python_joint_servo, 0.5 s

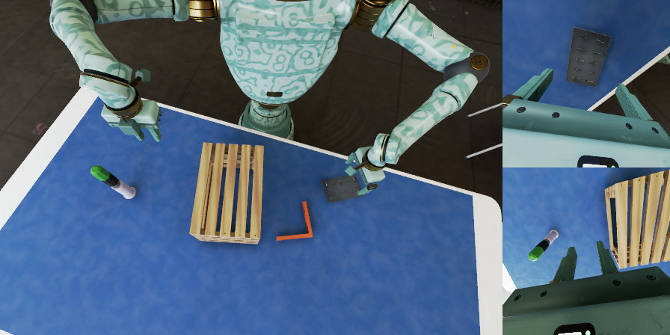R joints 120 64 -104 104 141 -117 79, 448 -350 360, 0 0 -100, 0 100 0, 35. L joints 87 56 -104 105 -125 84 -49, 445 292 131, 0 0 -100, -97 -24 0, 110. Torso joints 356. Base. Camera 766 -79 910, -40 0 -92, -4 100 2
right.servo_j([2.103, 1.115, -1.816, 1.814, 2.466, -2.040, 1.375])
right.gripper.move(0.035)
left.servo_j([1.522, 0.979, -1.813, 1.828, -2.181, 1.463, -0.863])
left.gripper.move(0.110)
torso.move(0.356)
base.move(0.000, 0.000, 0.000)

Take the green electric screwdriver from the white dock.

right.servo_j([2.043, 1.186, -1.779, 1.783, 2.355, -1.985, 1.237])
right.gripper.move(0.045)
left.servo_j([1.495, 0.973, -1.796, 1.825, -2.198, 1.463, -0.737])
left.gripper.move(0.097)
